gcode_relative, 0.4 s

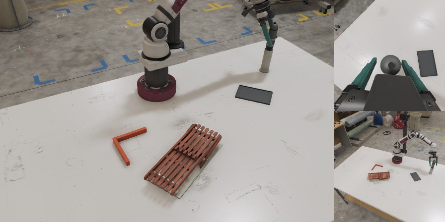R 83 539 165, 40 26 -88, 54 -84 0, 72. Camera 1057 -483 827, -69 35 -63, 45 89 0

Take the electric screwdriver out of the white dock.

G91 G1 X3.8 Y1.7 Z-1.9
